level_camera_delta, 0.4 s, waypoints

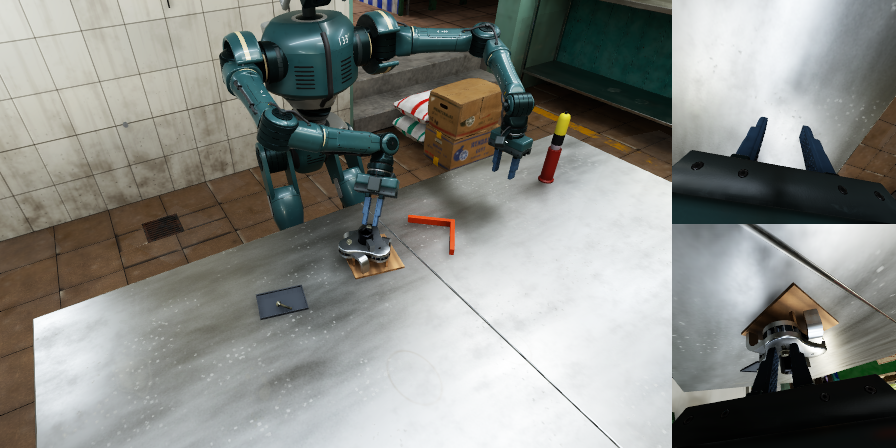R 70 731 941, -21 76 -62, 95 0 -32, 17. L 480 714 1149, 0 100 1, -59 0 81, 46. Base. Camera 806, -2 62 79, 100 3 0

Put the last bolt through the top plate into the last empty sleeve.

R484471490501508487504 L500500500500500500500 B500500500
